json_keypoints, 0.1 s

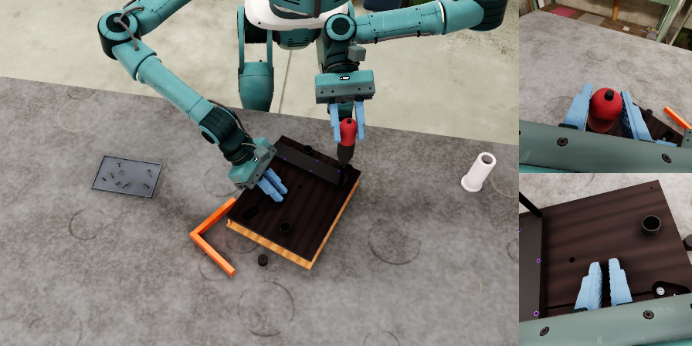R 569 -135 826, 39 57 -72, 83 -56 0, 12. L 564 -5 1015, 91 -1 -40, -5 -99 -9, 34. Base. Camera 1154 -239 1830, -54 6 -84, 10 100 0
{"right": {"points": [521.9, -203.7, 911.9, 556.0, -125.9, 825.7, 582.0, -143.7, 825.7]}, "left": {"points": [454.6, -3.6, 1063.8, 563.0, -32.0, 1013.0, 565.8, 21.8, 1017.7]}, "base": [0.0, 0.0, 0.000]}

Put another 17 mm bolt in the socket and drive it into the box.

{"right": {"points": [522.5, -206.0, 902.5, 555.6, -130.3, 814.0, 581.4, -148.1, 814.0]}, "left": {"points": [455.9, -3.9, 1064.2, 564.4, -18.0, 1012.8, 565.9, 11.6, 1016.4]}}
